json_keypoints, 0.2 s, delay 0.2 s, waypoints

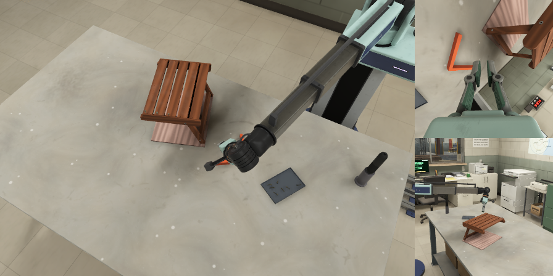R 803 -323 166, -42 -50 -76, -25 -74 62, 12. Base. Camera 1379 -60 1177, -48 -27 -83, -50 87 0
{"arm": {"points": [854.2, -263.6, 257.0, 807.4, -311.2, 156.0, 799.3, -335.0, 176.1]}, "base": [0.0, 0.0, 0.000]}

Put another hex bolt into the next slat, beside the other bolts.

{"arm": {"points": [833.9, -194.4, 234.9, 810.2, -227.7, 120.9, 787.7, -245.6, 135.4]}, "base": [0.0, -0.2, 0.000]}
